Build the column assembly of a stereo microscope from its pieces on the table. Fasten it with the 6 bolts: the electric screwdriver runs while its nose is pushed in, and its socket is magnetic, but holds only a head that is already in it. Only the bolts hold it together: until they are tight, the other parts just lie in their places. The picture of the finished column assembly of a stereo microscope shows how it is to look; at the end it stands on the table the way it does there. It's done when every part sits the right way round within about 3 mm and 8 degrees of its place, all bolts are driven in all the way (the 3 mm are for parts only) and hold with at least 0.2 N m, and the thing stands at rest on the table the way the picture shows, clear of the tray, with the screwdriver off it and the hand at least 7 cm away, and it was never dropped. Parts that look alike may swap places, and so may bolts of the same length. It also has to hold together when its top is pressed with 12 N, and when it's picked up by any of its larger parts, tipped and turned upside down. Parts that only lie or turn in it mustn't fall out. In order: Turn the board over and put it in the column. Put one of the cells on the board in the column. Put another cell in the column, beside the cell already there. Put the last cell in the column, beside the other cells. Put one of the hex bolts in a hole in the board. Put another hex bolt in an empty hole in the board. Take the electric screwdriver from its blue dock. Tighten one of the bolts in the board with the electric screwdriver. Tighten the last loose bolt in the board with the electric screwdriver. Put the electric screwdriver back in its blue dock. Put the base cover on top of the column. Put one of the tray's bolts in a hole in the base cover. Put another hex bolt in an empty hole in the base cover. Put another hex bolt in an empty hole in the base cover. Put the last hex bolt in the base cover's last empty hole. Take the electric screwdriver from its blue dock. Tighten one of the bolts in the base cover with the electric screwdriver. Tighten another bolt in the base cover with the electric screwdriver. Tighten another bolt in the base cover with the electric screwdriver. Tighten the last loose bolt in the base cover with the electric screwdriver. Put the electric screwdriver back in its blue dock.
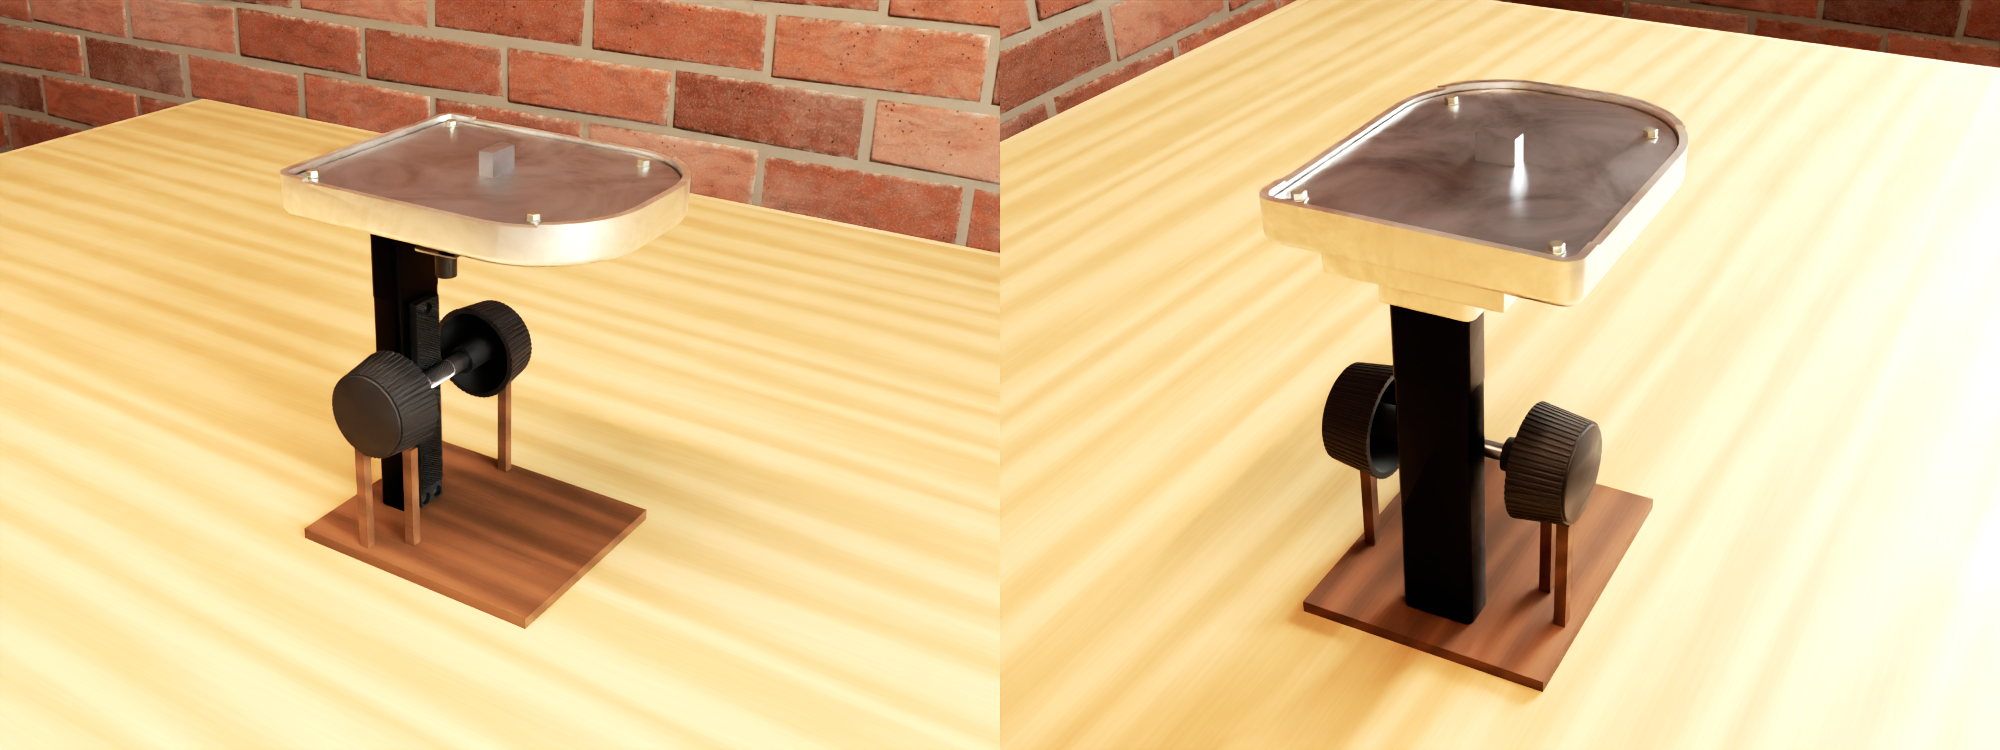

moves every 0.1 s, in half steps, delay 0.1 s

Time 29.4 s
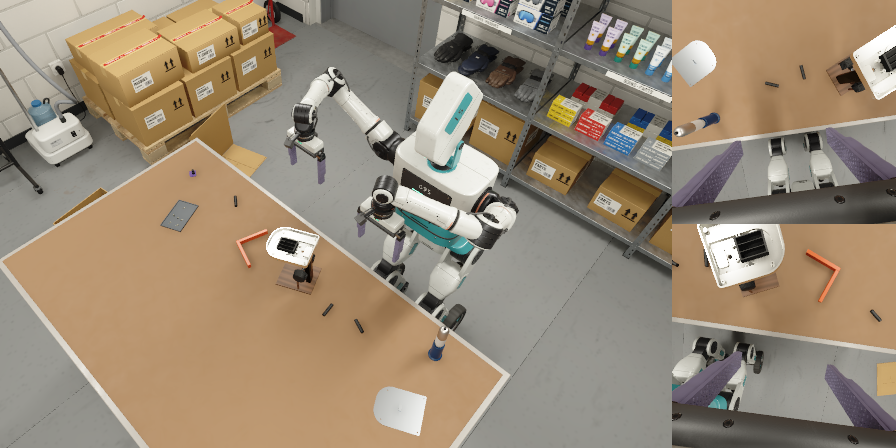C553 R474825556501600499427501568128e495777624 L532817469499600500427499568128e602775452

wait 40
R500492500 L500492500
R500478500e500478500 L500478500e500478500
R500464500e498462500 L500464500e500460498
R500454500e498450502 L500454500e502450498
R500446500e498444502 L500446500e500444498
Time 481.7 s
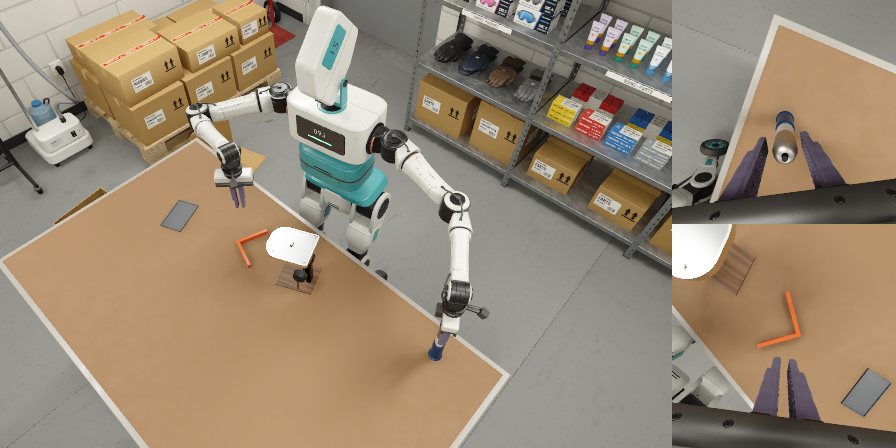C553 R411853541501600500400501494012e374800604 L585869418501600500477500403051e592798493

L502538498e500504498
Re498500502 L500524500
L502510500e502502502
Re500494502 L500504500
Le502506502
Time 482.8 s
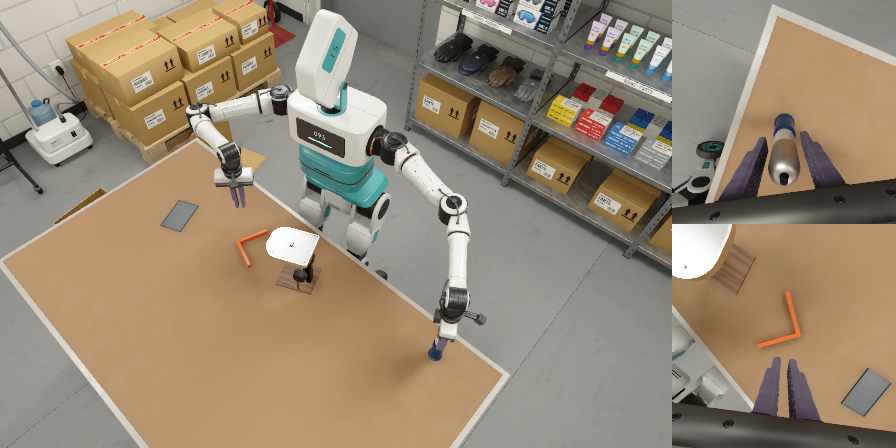C553 R411853541501600500400501494012e374800604 L585877418501600499477499403051e591800492

L500500500500500500460
hold
L500500502500500500490
L500500502500500500490
L500500502500500500490
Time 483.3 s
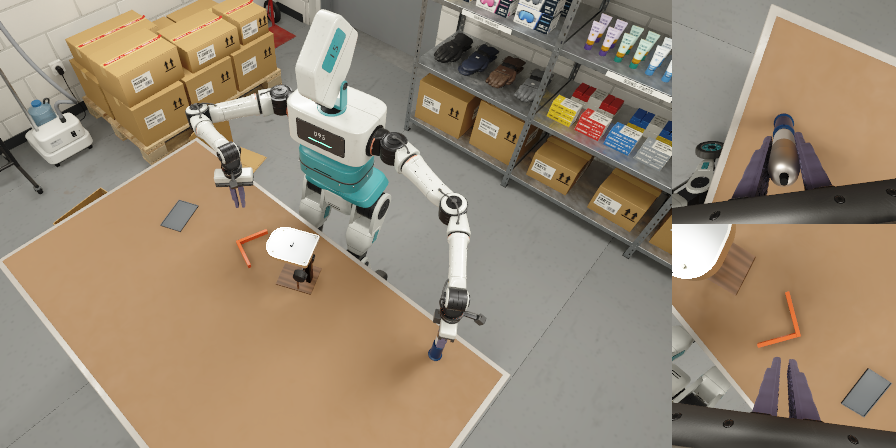C553 R411853541501600500400501494012e374800604 L585877418501600499477499403033e592800493

hold
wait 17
L500498502
L500494502
L500484502
L500474500
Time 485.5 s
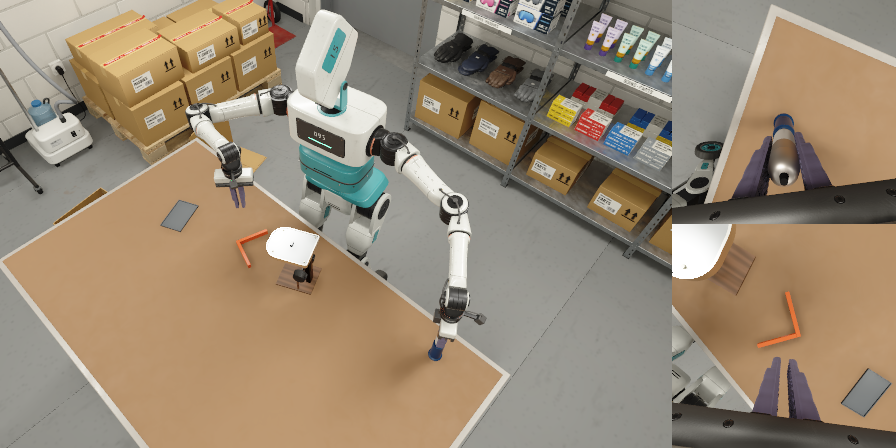C553 R411853541501600500400501494012e374800604 L585876418501600499477499403033e592800493

L498460498
L496448499
L498438500
L500432502
L498426502502502500500
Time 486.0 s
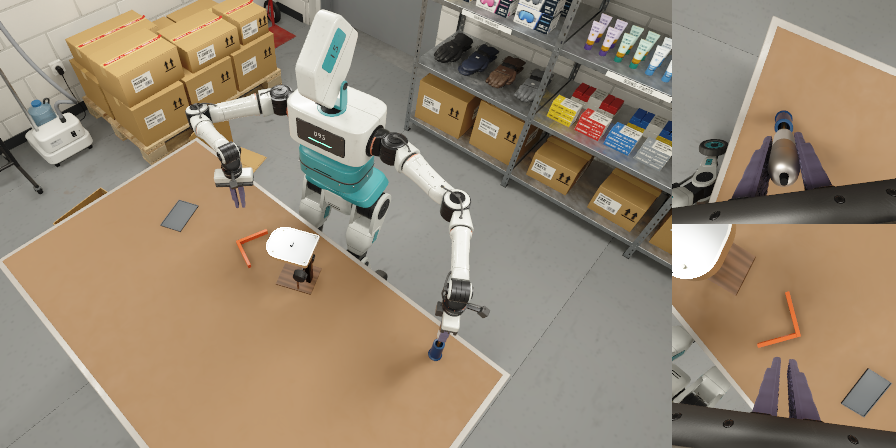C553 R411853541501600500400501494012e374800604 L585862418500600499477499403033e593796493

L496424503
L483430509500504500500
L468440515500510500500
L449452524500516500500
L429462536500520500500
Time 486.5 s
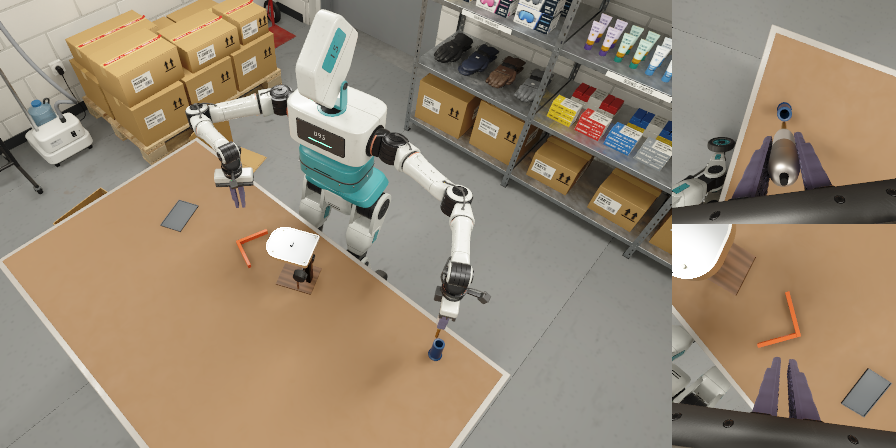C553 R411853541501600500400501494012e374800604 L580846421501600499471499404033e593792493

L417472541500524500500
L410476543500526502500
L406478545502526502500
L404478548502526502500e491488493
Re498500502 L405478550502526502500
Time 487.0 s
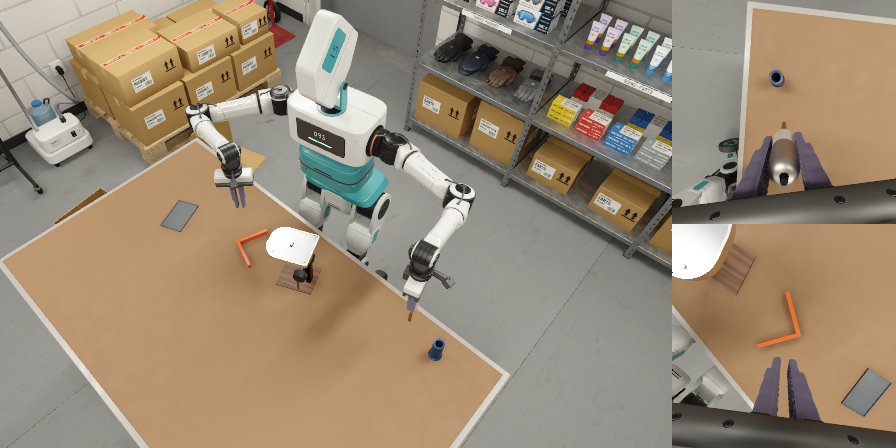C553 R411853541501600501400501494012e374799604 L554838433501600498448499415033e594790494

L409478549502526502500e480488489
L410478545502526500500
L406472543500526500500
L406476547500528502500
L408476545500528502500
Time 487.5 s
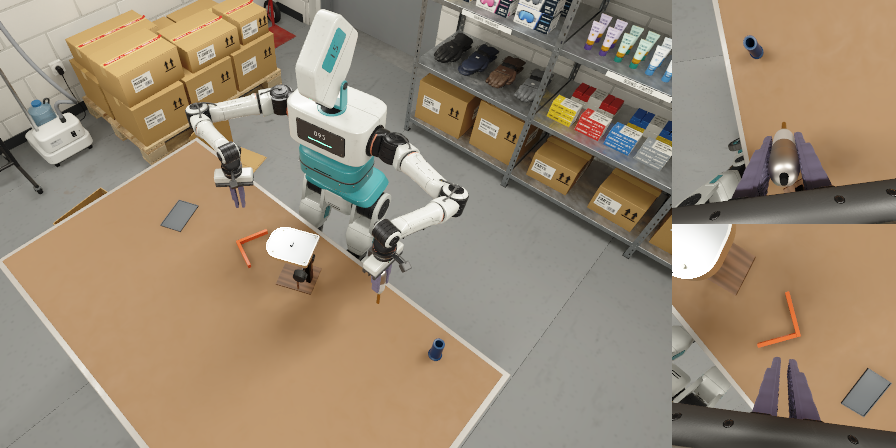C553 R411853541501600500400501494012e374799604 L529832446500600499428499431033e586787490

L408476545500526502500
L406476545500526500500
L406476547500526500500e440476481
L406476547500526500500
L408476547500526502500e436462490
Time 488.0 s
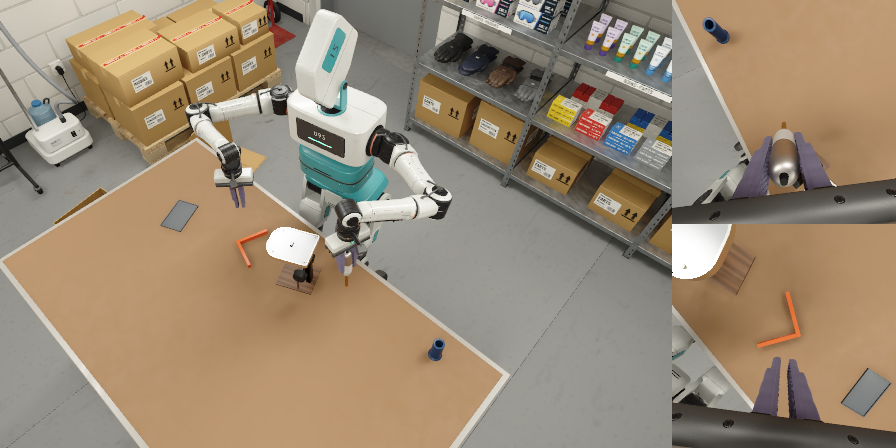C553 R411853541501600500400501494012e374799604 L503826459500600498413499451033e570781484

L412476544502526502500
L412474542500526502500
L410476545500526500500
L408480545500526500500e422472504
L408484543500526502500e425462514
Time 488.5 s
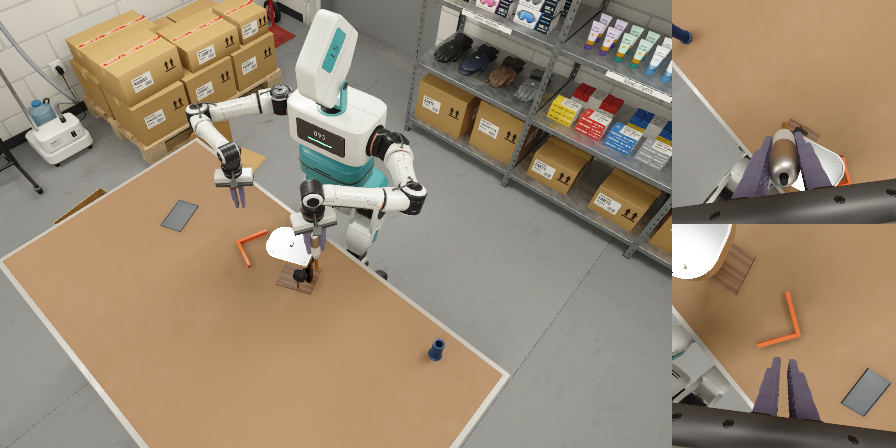C553 R411853541501600500400501494012e374799604 L478820472500600500403500474033e549774484

L410488543498526502500
L408492545498526500500
L408496547500526500500
L412502544500524502500
L427506536500520502500
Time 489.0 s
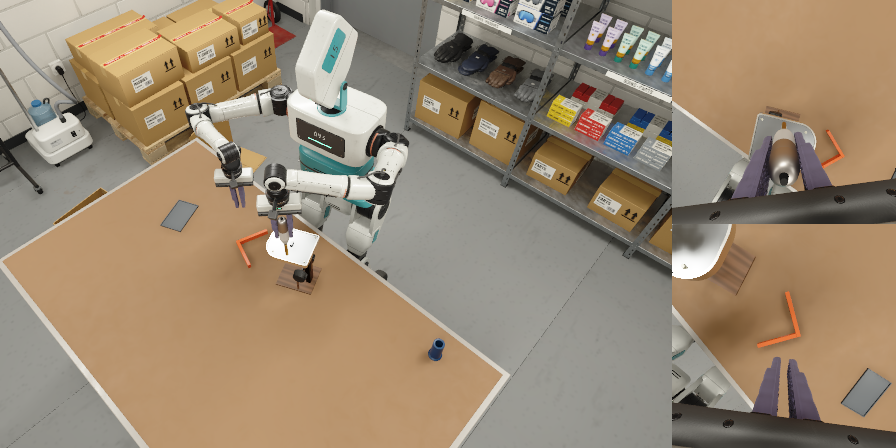C553 R411853541501600500400501494012e374800604 L453819484500600499400500498033e526770489

L446508527500516502500e452496520
L466508516500510502500
L485508506
L494506503
hold
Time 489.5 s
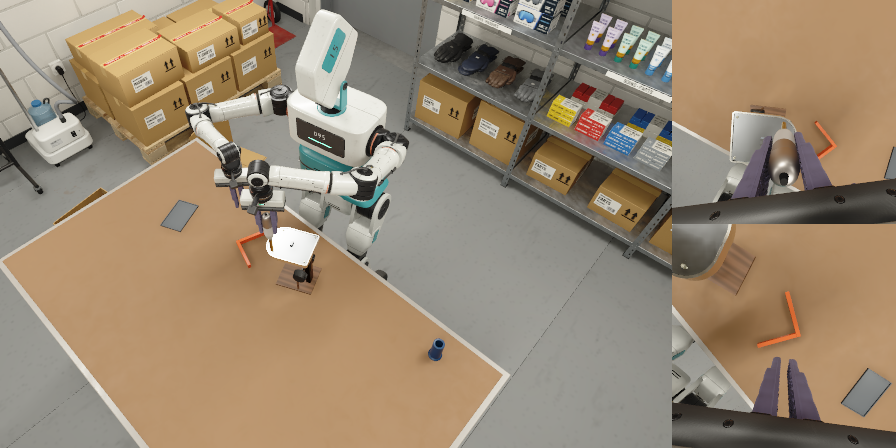C553 R411853541501600500400501494012e374800604 L445822488499600500400499506033e518770492

hold
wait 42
L500500502
L503504504
L503508508
L502510510
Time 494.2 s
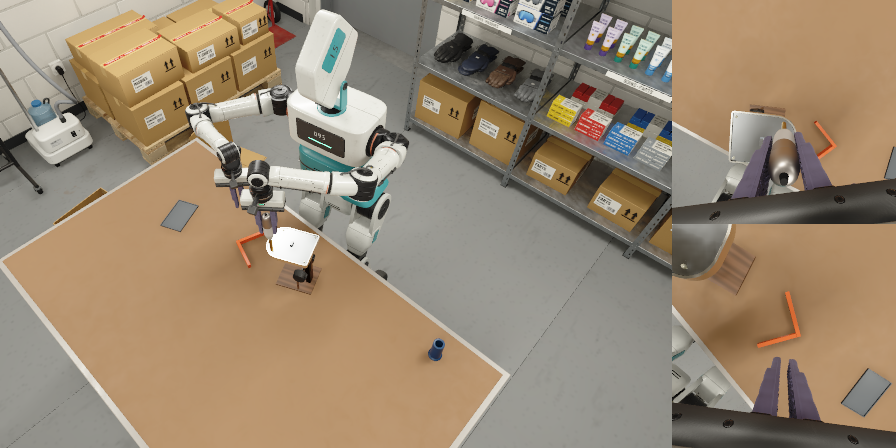C553 R411853541501600500400501494012e374800604 L445822489499600500400499506033e519770492

L499512508
L501510504
L500506502
hold
hold
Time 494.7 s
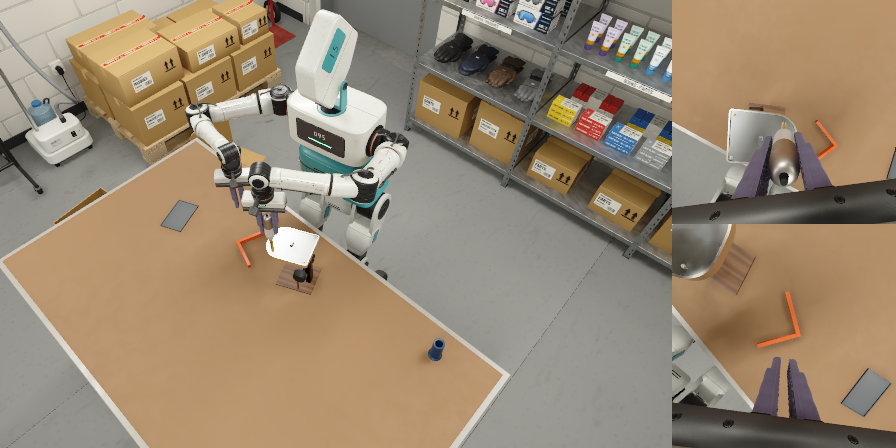C553 R411853541501600500400501494012e374800604 L445825490499600500400499506033e519771491

L500498500
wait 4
L500502500
L500508502
L500510502
L500508500
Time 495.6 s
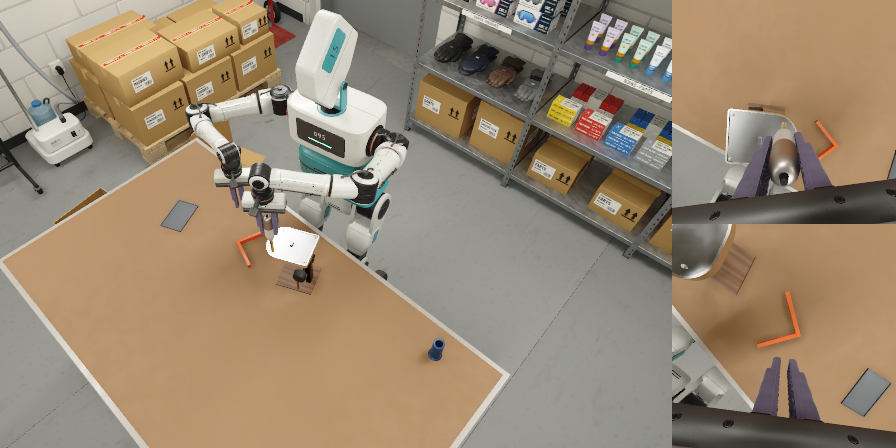C553 R411853541501600500400501494012e374800604 L445826490499600500400499506033e519772491

L500510500
hold
hold
L500508500
L500508500
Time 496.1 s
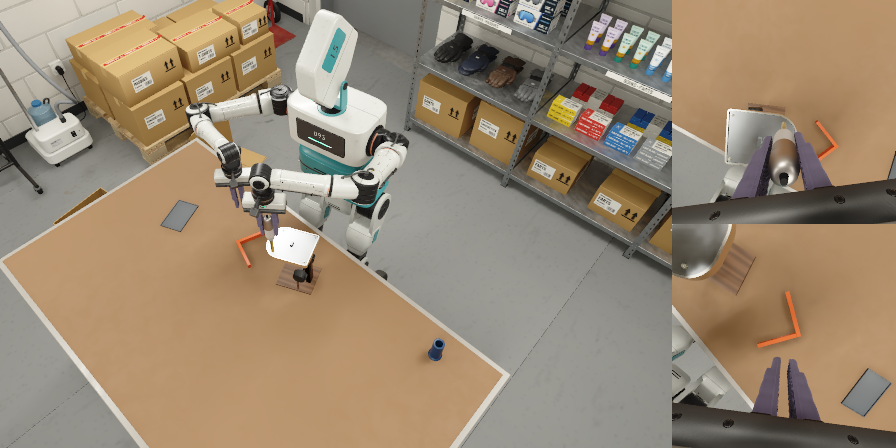C553 R411853541501600500400501494012e374800604 L445827490499600500400499506033e520772490

hold
L500508500
hold
L500510500
hold
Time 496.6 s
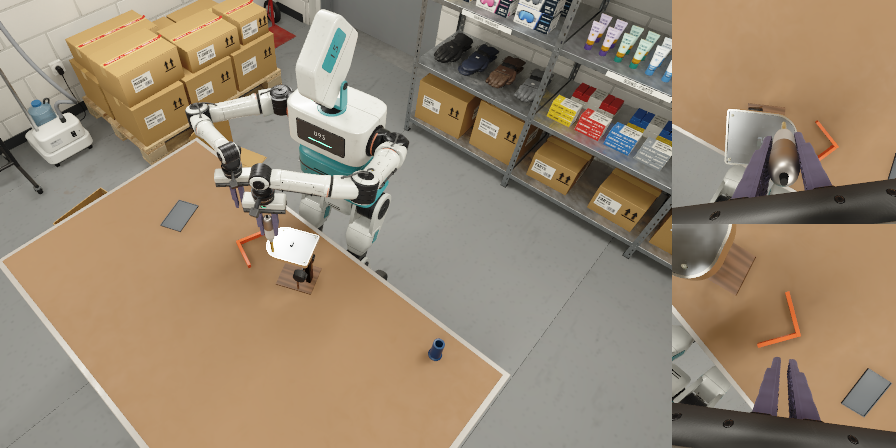C553 R411853541501600500400501494012e374800604 L445827490499600500400499506033e520772490

hold
hold
L500510500
hold
hold
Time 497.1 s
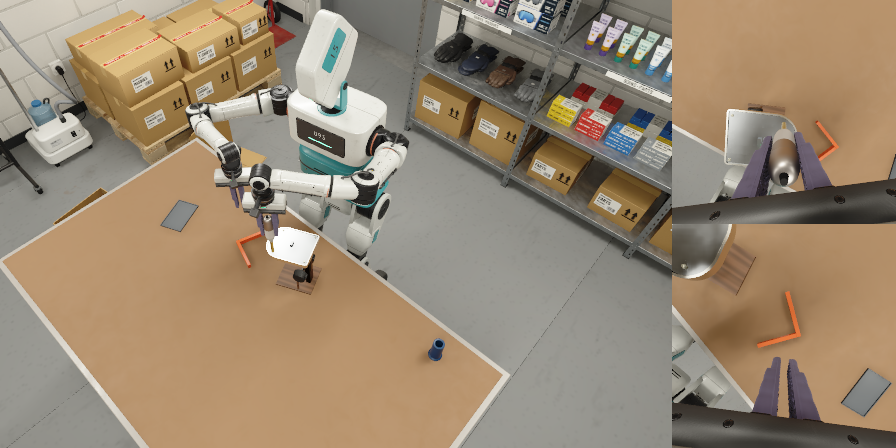C553 R411853541501600500400501494012e374800604 L445828490499600499400499506033e520773490

hold
hold
hold
hold
hold
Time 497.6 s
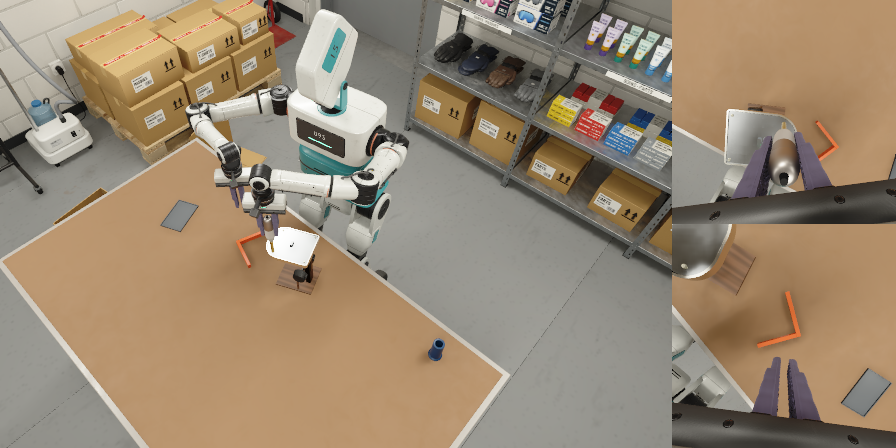C553 R411853541501600500400501494012e374800604 L445828490499600500400499506033e520773490

Le492542489
L500510500
hold
hold
L500510500
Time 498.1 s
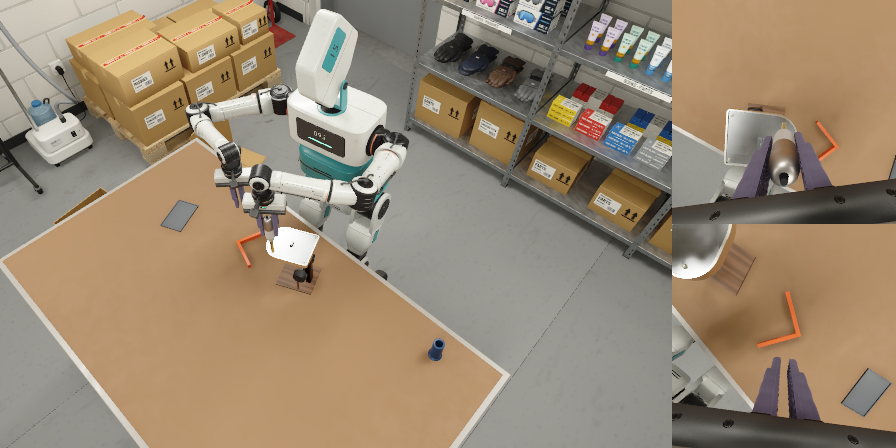C553 R411853541501600500400501494012e374799604 L445828490499600500400499506033e519778489

hold
hold
hold
L500510500
hold
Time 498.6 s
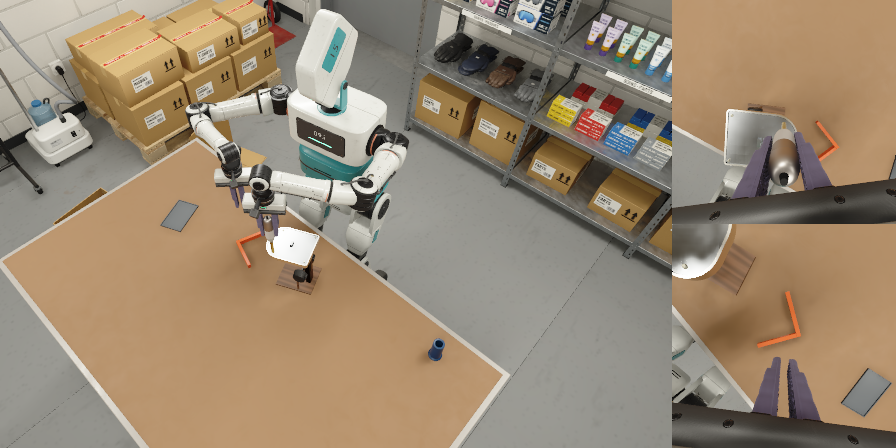C553 R411853541501600500400501494012e374799604 L445828490499600500400499506033e519778489

hold
L500510500
hold
hold
hold
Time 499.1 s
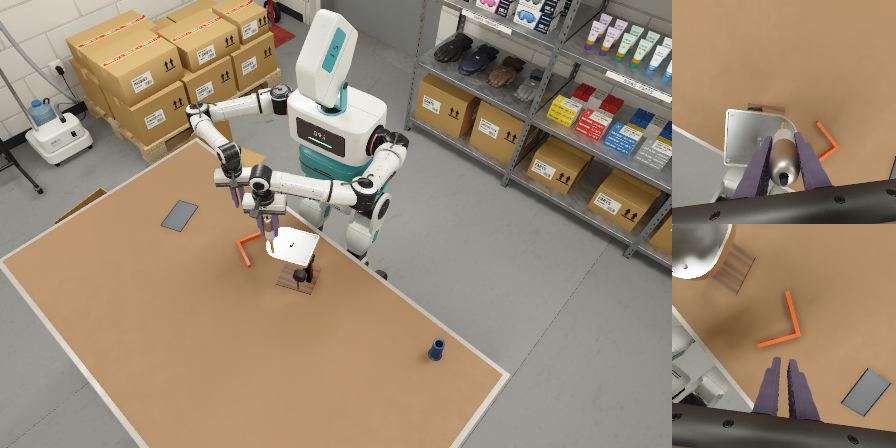C553 R411853541501600500400501494012e374799604 L445828490499600500400499506033e519778489

hold
hold
L500510500
hold
hold
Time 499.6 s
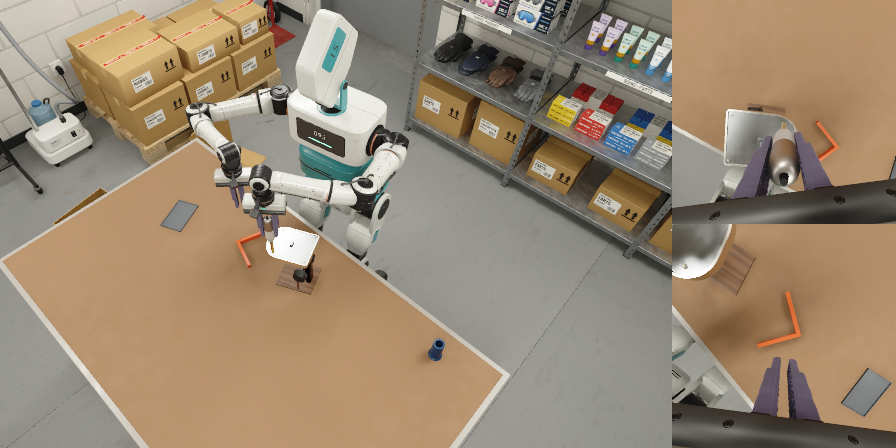C553 R411853541501600500400501494012e374799604 L445828490499600500400499506033e519778489

hold
hold
hold
L500510500
hold
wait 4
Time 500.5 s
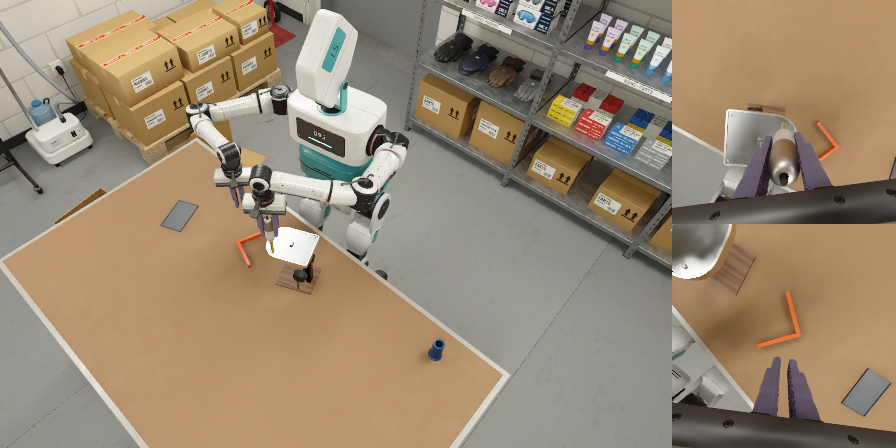C553 R411853541501600500400501494012e374799604 L445828490499600500400499506033e519778489

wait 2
Le495524497
hold
L500508500
L500500500e502490502
L500492500
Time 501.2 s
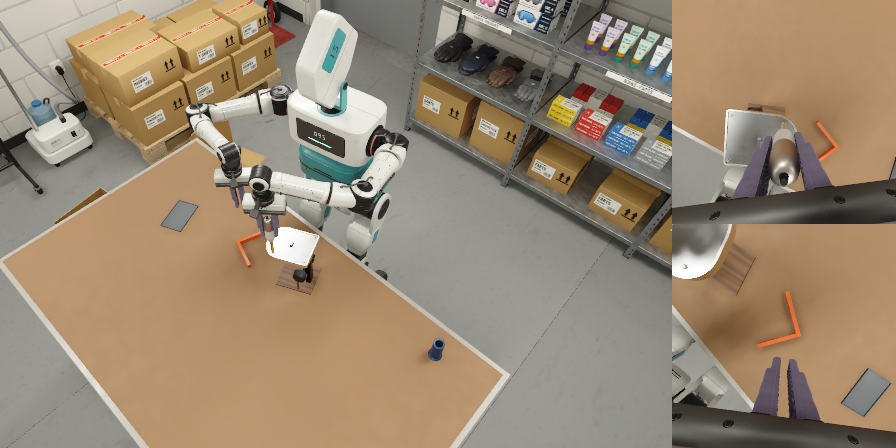C553 R411853541501600500400501494012e374800604 L445828490499600500400499506033e518780489

L500482500e501476506
L501468506
L504458515
L509468531498502500500e509464509
L516476548
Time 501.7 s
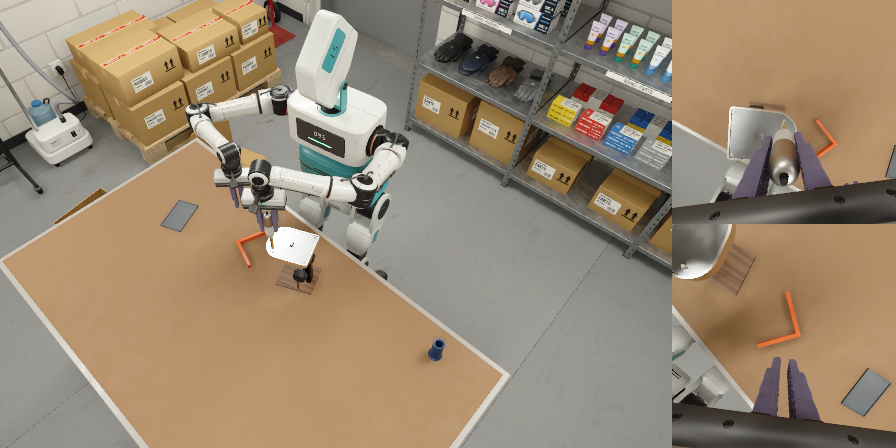C553 R411853541501600500400501494012e374800604 L446822493499600500400499506033e519772491

L524484559
L527494567
L522502559
L515506546
L510506527
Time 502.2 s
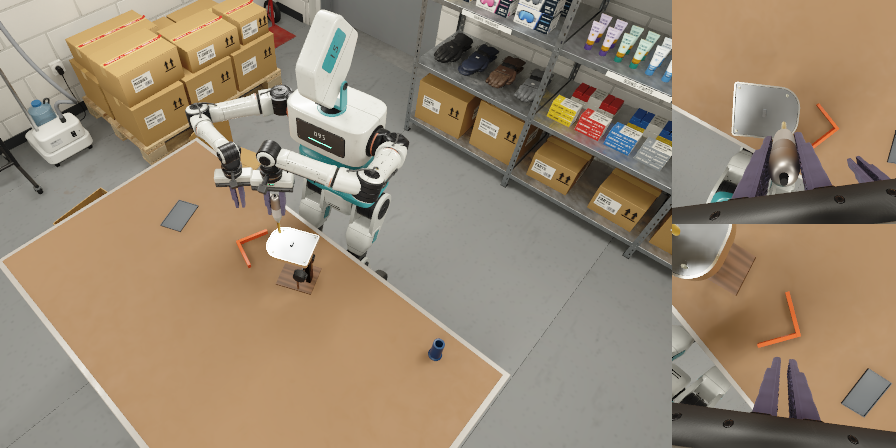C553 R411853541501600500400501494012e374800604 L451820507499600499400499507033e523770490

L506508513
hold
L500502502
hold
hold
hold
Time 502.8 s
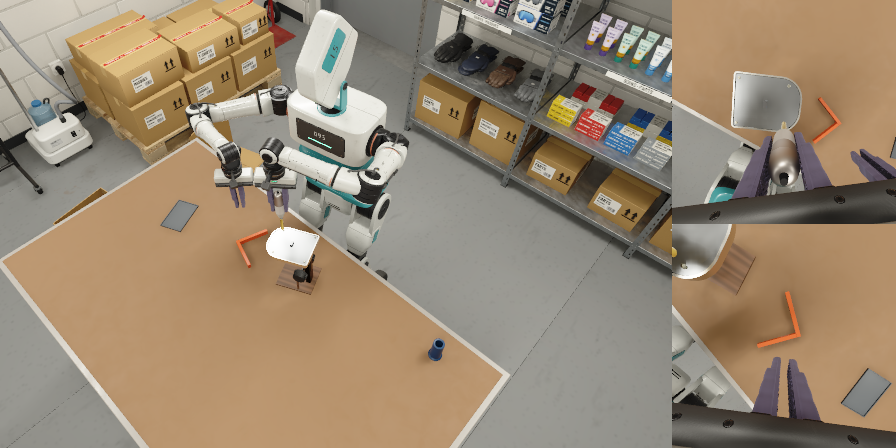C553 R411853541501600500400501494012e374800604 L453822511499600499400499507033e523770490

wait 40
L500500502
L501502504
L501508508e502496500
L502512512
L502510512
L501508506
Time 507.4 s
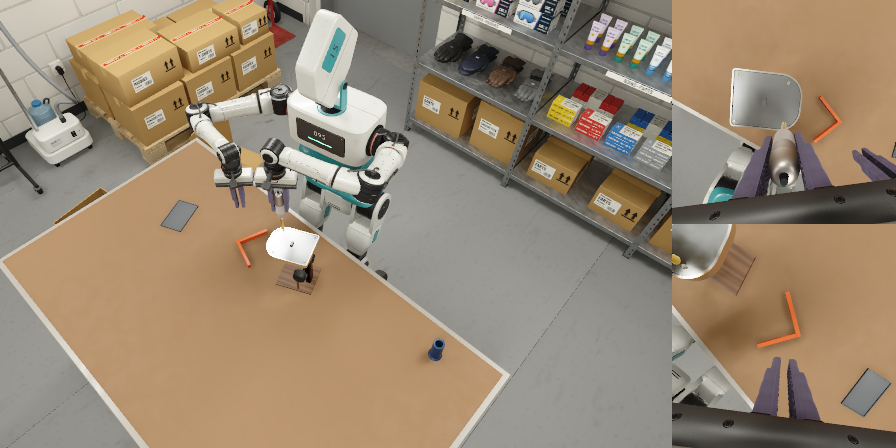C553 R411853541501600500400501494012e374799604 L453824513499600499400499507033e523770490

L500506502
hold
L502500500
hold
hold
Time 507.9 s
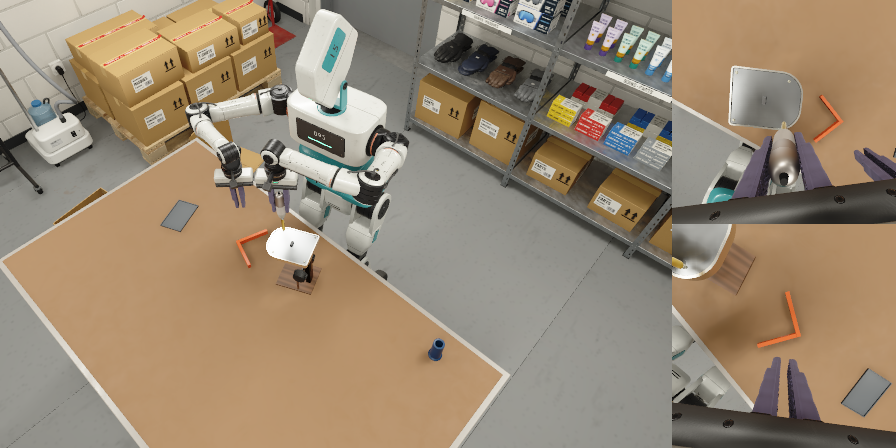C553 R411853541501600500400501494012e374799604 L453825513499600499400499507033e523771489

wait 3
L498504502
L498508502
L500510500
L502510500
hold
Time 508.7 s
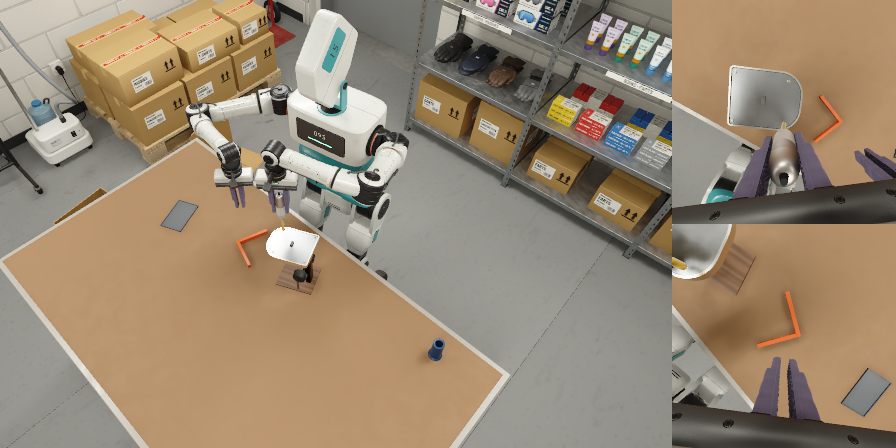C553 R411853541501600500400501494012e374799604 L453827513498600499400499507033e523772489

hold
L500508500
L498508500
hold
hold
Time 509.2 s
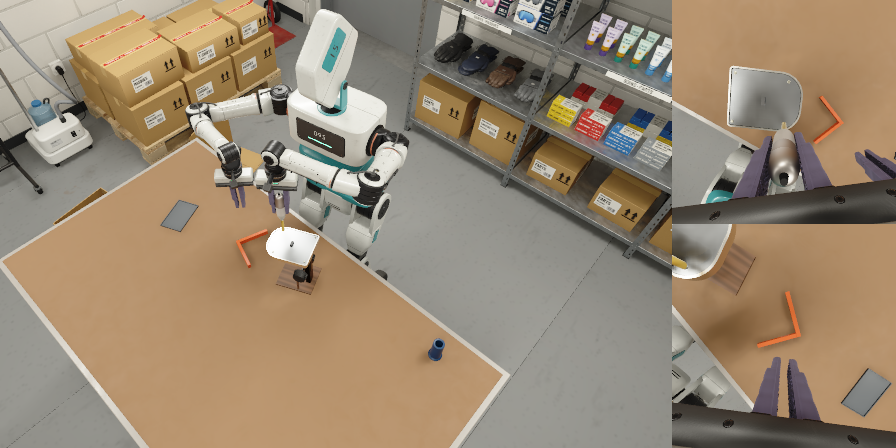C553 R411853541501600500400501494012e374799604 L453827513499600499400499507033e523772489

L500506500
L500508500
hold
hold
L500508500
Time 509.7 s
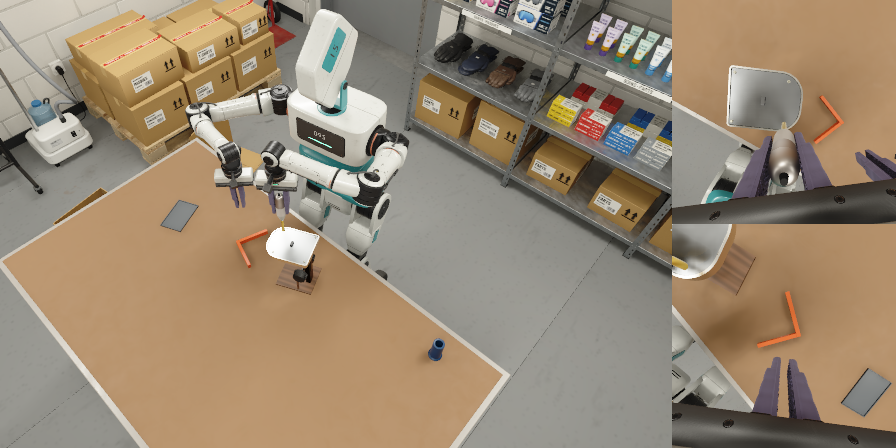C553 R411853541501600500400501494012e374799604 L453827513499600499400499507033e523772489

hold
L500508500
L500508500
hold
L500510500
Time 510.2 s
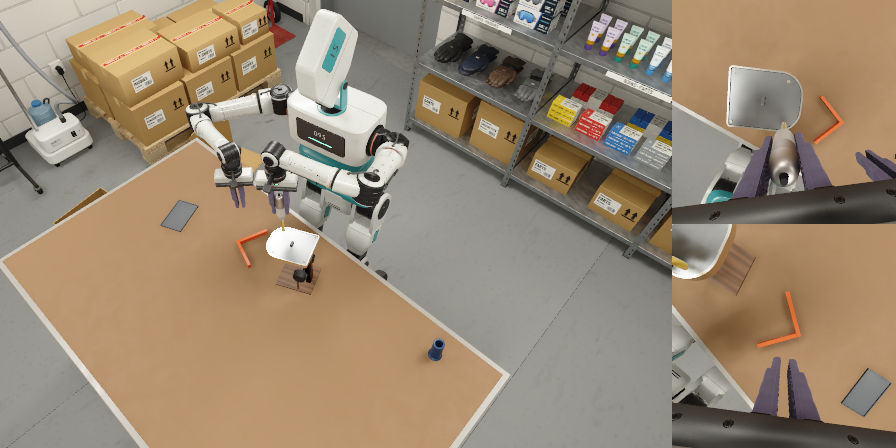C553 R411853541501600500400501494012e374799604 L453828513499600499400499507033e523772489

hold
hold
hold
hold
Le486554490
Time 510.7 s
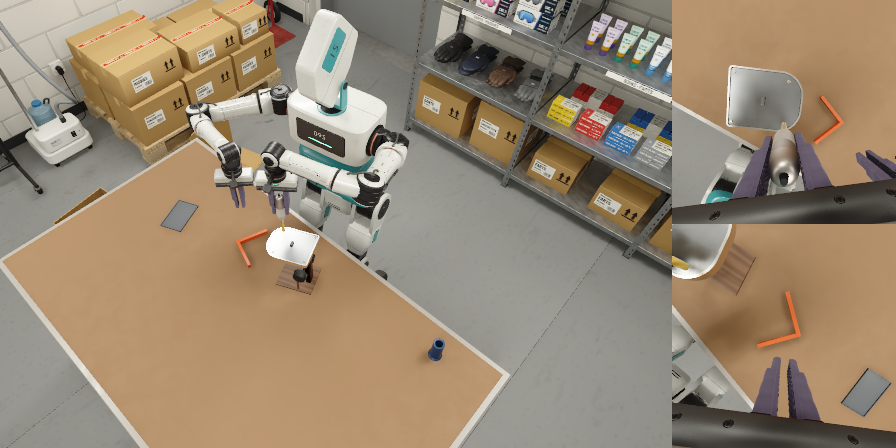C553 R411853541501600500400501494012e374799604 L453828513499600499400499507033e523772489

hold
hold
L500508500
hold
hold
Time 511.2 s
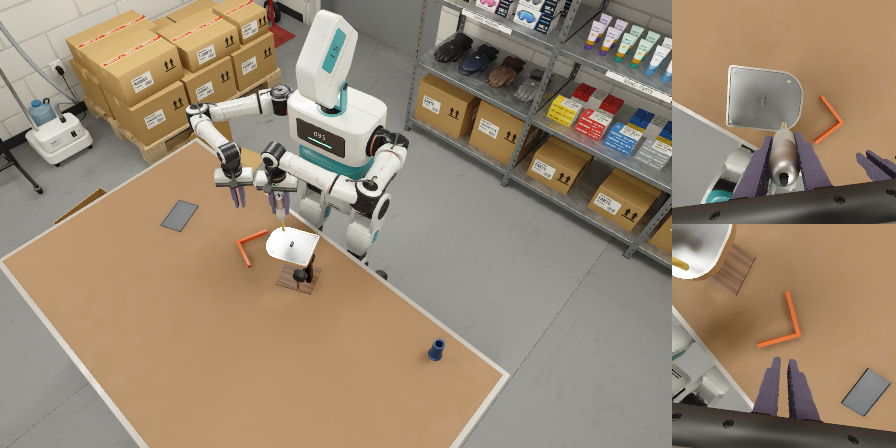C553 R411853541501600500400501494012e374800604 L453828513499600499400499507033e521779488

hold
hold
L500508500
hold
L500510500
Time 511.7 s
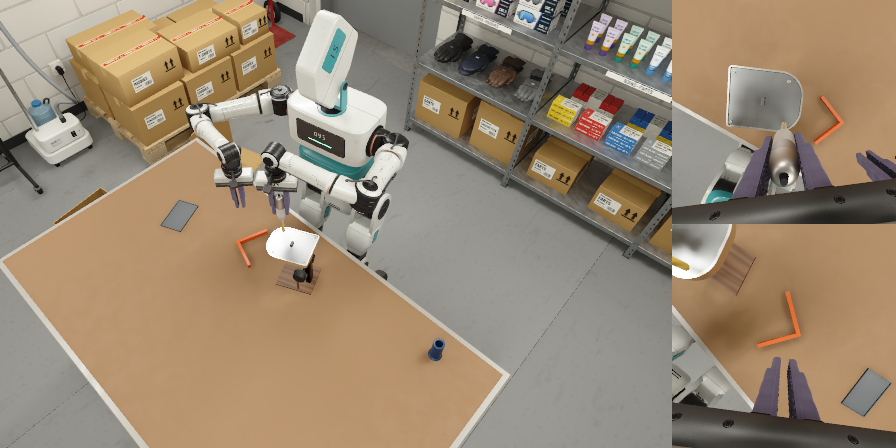C553 R411853541501600500400501494012e374800604 L453828513499600499400499507033e521779488

hold
hold
hold
hold
hold
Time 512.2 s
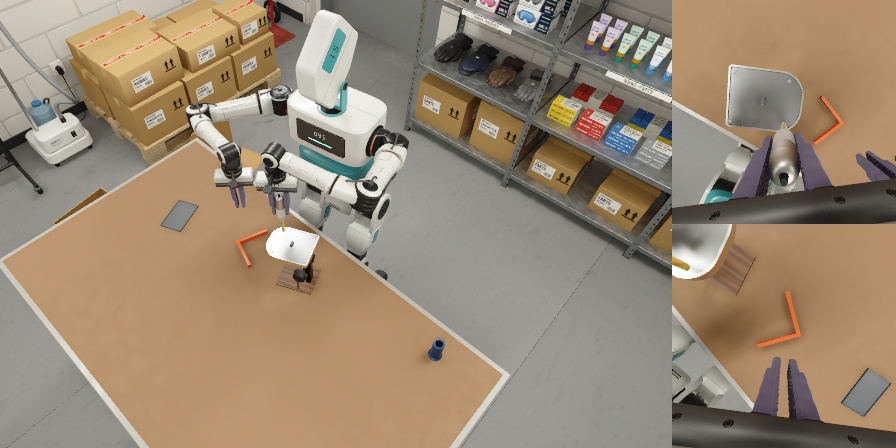C553 R411853541501600500400501494012e374800604 L453828513499600499400499506033e521779488

Le495520497
hold
L500504500
L500498500e502486502
L500488500e505470505
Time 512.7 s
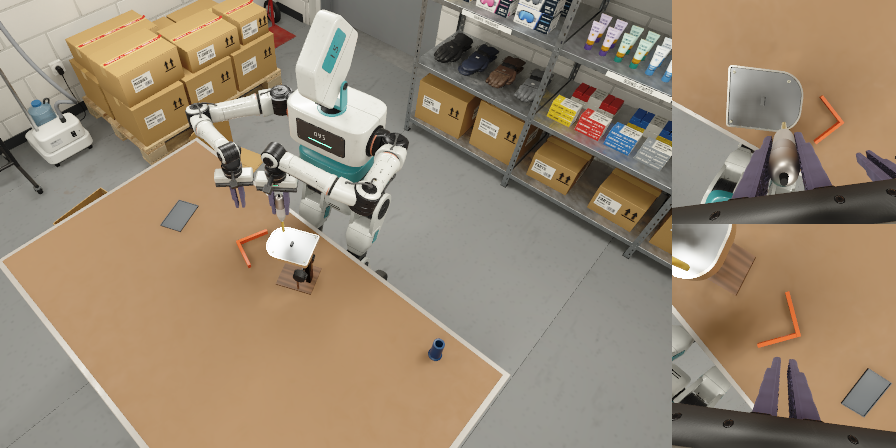C553 R411853541501600500400501494012e374800604 L453828513499600499400499507033e521781488

L500476500e507460509
L508462497e514454510
L517462495
L533468489e536464500
L548476480e552466496
